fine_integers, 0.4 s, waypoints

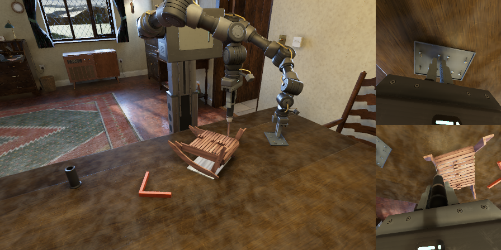R 558 -34 299, 0 1 -100, 50 -87 0, 31. L 519 339 29, 0 0 -100, 87 -49 0, 9. Base. Camera 1287 -552 657, -81 34 -47, 40 92 -2
55779,-3415,29876,-30288,-8133,-87,3068,51853,33871,2880,27124,15834,-37,942,0,0,0

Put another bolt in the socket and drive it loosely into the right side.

55804,-3369,29678,-30299,-8132,-71,0,52036,33791,2280,26914,16188,-41,971,17,4,11
